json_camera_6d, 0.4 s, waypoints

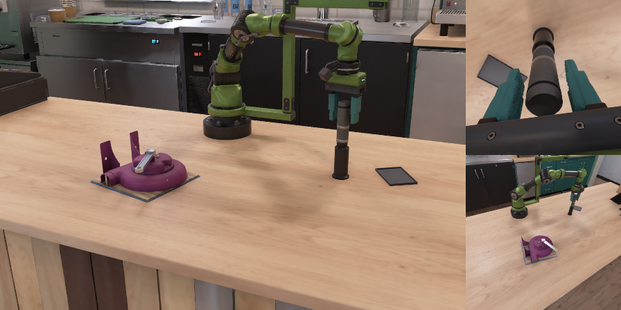R 301 -104 1486, 2 93 36, -80 -20 57, 52. Camera 614, -2 -93 -36
{"arm": {"position": [0.301, -0.104, 1.486], "rotation": [-0.605, 0.296, -0.739, -0.796, -0.199, 0.572], "gripper": 0.052}}

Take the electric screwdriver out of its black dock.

{"arm": {"position": [0.301, -0.082, 1.494], "rotation": [-0.608, 0.297, -0.736, -0.794, -0.197, 0.576], "gripper": 0.012}}
